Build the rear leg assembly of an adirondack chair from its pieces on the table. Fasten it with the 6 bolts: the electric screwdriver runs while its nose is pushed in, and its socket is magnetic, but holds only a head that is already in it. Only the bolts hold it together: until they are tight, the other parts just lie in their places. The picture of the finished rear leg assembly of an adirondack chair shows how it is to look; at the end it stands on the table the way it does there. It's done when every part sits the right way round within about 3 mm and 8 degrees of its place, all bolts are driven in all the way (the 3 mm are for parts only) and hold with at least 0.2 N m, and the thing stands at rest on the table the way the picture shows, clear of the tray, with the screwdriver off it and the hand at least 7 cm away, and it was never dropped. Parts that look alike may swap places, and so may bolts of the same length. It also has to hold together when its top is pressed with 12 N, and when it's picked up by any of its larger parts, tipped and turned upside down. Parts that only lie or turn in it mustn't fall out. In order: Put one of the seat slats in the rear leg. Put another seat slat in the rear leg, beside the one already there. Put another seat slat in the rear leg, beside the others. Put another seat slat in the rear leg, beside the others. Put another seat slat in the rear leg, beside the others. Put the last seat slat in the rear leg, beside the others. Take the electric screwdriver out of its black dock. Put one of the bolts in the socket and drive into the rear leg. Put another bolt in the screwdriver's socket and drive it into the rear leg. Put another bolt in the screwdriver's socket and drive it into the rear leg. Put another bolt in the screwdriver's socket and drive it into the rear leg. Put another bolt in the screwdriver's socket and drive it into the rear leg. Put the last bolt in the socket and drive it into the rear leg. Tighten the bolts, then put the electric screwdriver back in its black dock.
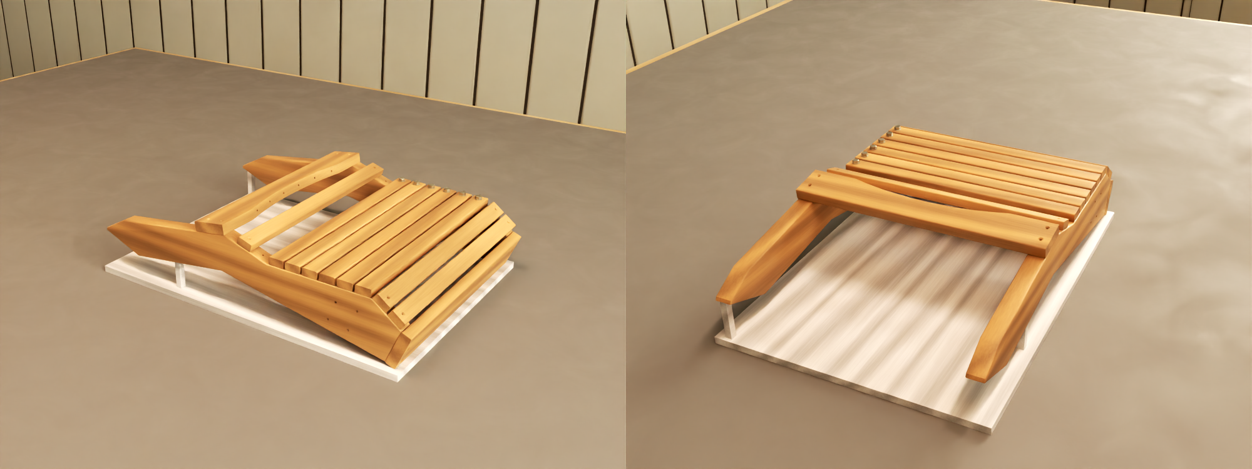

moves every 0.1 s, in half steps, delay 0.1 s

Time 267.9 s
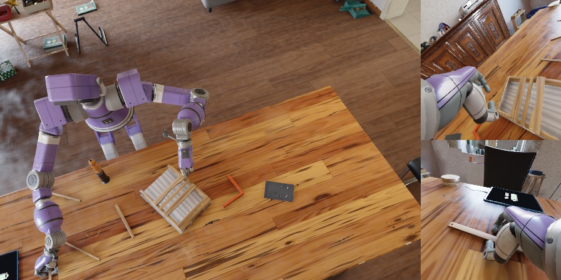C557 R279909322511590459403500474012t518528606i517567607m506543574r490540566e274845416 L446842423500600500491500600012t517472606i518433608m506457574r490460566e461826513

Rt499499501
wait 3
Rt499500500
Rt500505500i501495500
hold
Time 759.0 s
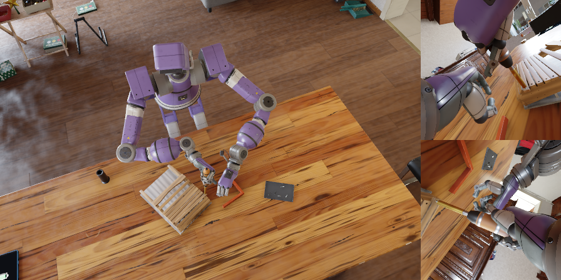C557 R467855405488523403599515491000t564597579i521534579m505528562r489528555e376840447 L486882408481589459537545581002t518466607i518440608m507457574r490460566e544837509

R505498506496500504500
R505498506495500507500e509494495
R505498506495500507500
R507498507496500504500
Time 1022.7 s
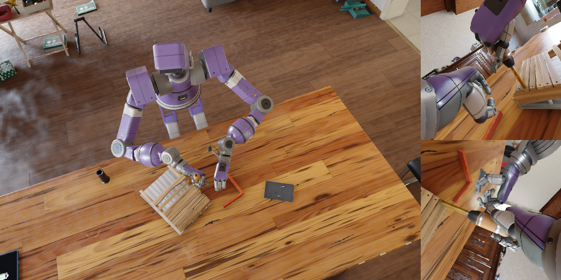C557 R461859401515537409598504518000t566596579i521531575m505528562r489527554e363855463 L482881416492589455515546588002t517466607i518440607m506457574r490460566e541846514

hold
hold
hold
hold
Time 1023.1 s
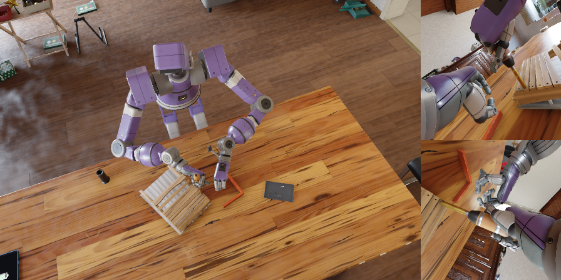C557 R461859401515537409598504518000t566596579i521531575m505528562r489527554e363855463 L482881416492589455515546588002t517466607i518440607m506457574r490460566e541846514

hold
hold
Re493494498
hold
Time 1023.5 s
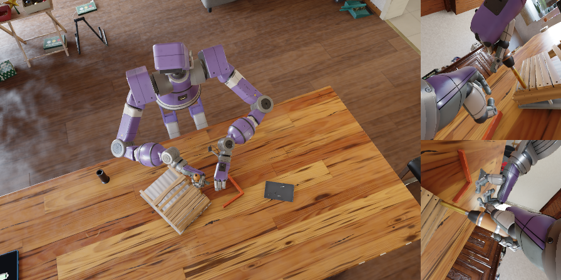C557 R461859401515537409598504518000t566596579i521531575m505528562r489527554e363855463 L482881416492589455515546588002t517466607i518440607m506457574r490460566e541846514

hold
hold
hold
hold
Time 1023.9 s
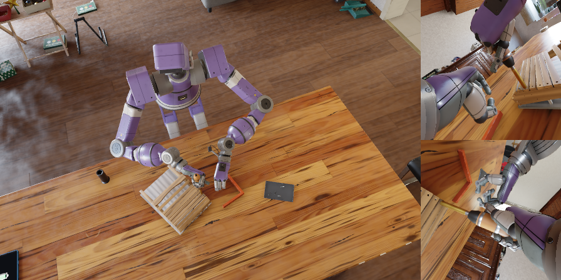C557 R461859401516537409598504518000t566596579i521531575m505528562r489527554e363854463 L482881416492589455515546588002t517466607i518440607m506457574r490460566e541846514

hold
hold
hold
hold
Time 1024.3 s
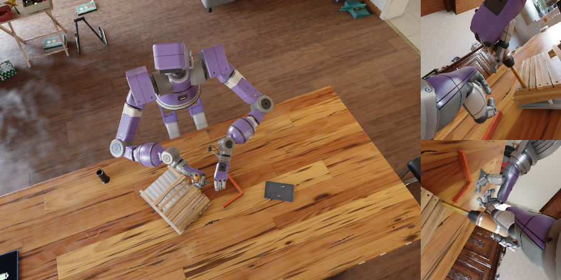C557 R461859401516537409598504518000t566596579i521531575m505528562r489527554e363854463 L482881416492589455515546588002t517466607i518440607m506457574r490460566e541846514

hold
hold
hold
hold
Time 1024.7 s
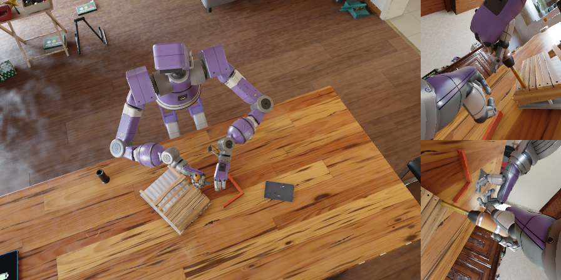C557 R461859401516537409598504518000t566596579i521531575m505528562r489527554e363854463 L482881416492589455515546588002t517466607i518440607m506457574r490460566e541846514

hold
hold
hold
hold
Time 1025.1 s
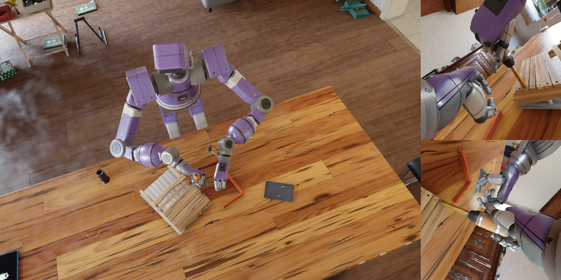C557 R461859401516537409598504518000t566596579i521531575m505528562r489527554e363854463 L482881416492589455515546588002t517466607i518440607m506457574r490460566e541846514

hold
hold
hold
hold
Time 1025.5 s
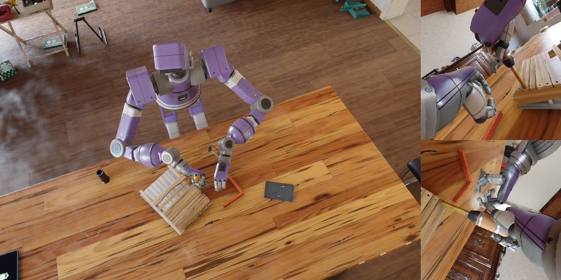C557 R461859401516537409598504518000t566596579i521531575m505528562r489527554e363854463 L482881416492589455515546588002t517466607i518440607m506457574r490460566e541846514

hold
hold
hold
hold
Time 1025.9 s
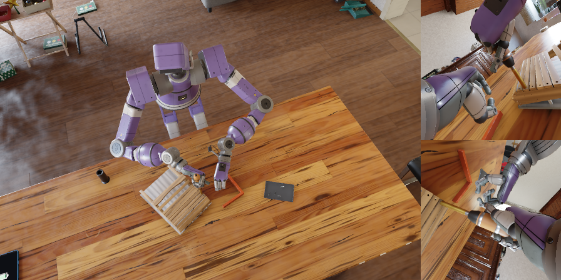C557 R461859401516537409598504518000t566596579i521531575m505528562r489527554e363854463 L482881416492589455515546588002t517466607i518440607m506457574r490460566e541846514

hold
hold
hold
hold
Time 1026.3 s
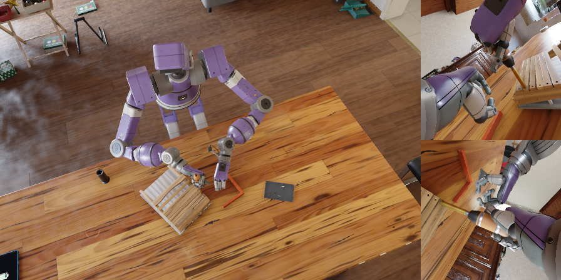C557 R461859401516537409598504518000t566596579i521531575m505528562r489527554e363854463 L482881416492589455515546588002t517466607i518440607m506457574r490460566e541846514

hold
hold
hold
hold
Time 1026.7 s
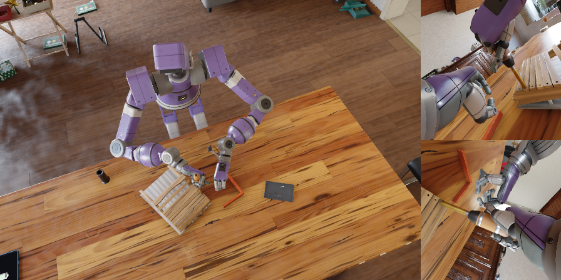C557 R461859401516537409598504518000t566596579i521531575m505528562r489527554e363854463 L482881416492589455515546588002t517466607i518440607m506457574r490460566e541846514

hold
hold
hold
hold
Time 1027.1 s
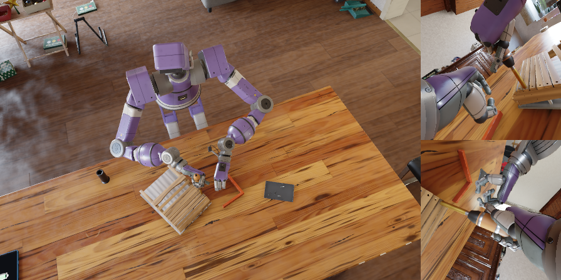C557 R461859401516537409598504518000t566596579i521531575m505528562r489527554e363854463 L482881416492589455515546588002t517466607i518440607m506457574r490460566e541846514

hold
hold
hold
hold
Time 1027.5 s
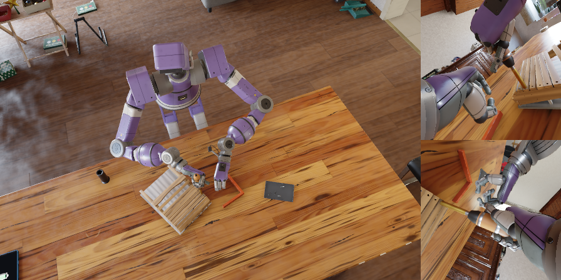C557 R461859401516537409598504518000t566596579i521531575m505528562r489527554e363854463 L482881416492589455515546588002t517466607i518440607m506457574r490460566e541846514

R499508499
R500504500
R499500501
R500496503
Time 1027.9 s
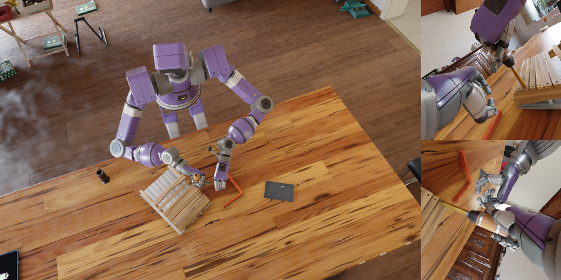C557 R461859401515537409598504518000t566596579i521531575m505528562r489527554e363854462 L482881416492589455515546588002t517466607i518440607m506457574r490460566e541846514

R500496503
R499496501
R499496501
R500494500
